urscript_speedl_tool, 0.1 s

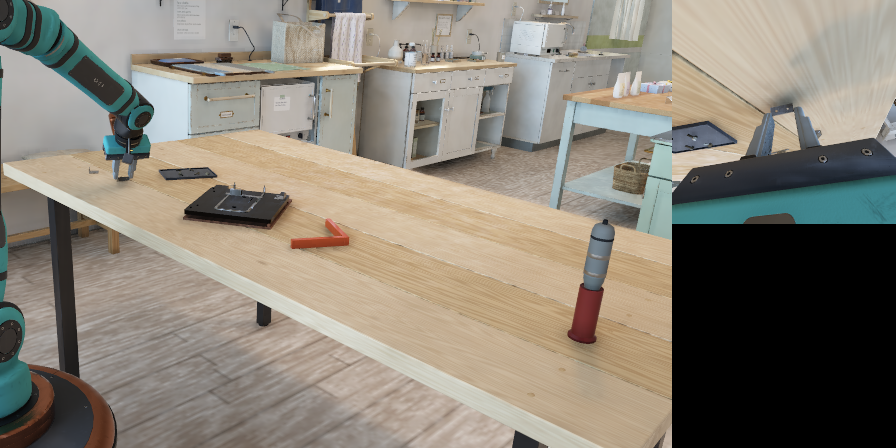R -540 507 1790, -25 87 43, -87 -1 -50, 29. Base. Camera 1297, 2 32 95, 100 -7 0

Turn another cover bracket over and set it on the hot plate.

speedl(in_tool([-0.035, -0.004, 0.000, -0.01, 1.13, 0.03]), a=5)
rq_move(192)
set_base([0.000, 0.000, 0.00])
